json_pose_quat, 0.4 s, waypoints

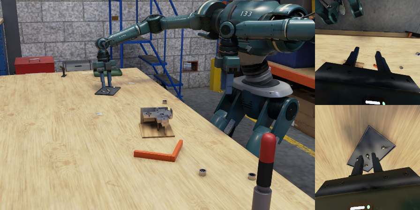R 448 -548 794, 0 17 -99, -100 -4 -1, 25. L 339 196 932, 0 0 -100, 44 90 0, 48. Base. Camera 1233 1078 1267, -53 -79 -31, -83 56 1
{"right": {"position": [0.448, -0.548, 0.794], "rotation": [0.062, -0.719, 0.689, 0.060], "gripper": 0.025}, "left": {"position": [0.339, 0.196, 0.932], "rotation": [0.001, 0.223, 0.975, 0.001], "gripper": 0.048}, "base": [0.000, 0.000, 0.000]}

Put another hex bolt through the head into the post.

{"right": {"position": [0.449, -0.549, 0.776], "rotation": [0.062, -0.721, 0.688, 0.061]}, "left": {"rotation": [0.003, 0.226, 0.974, 0.004]}}
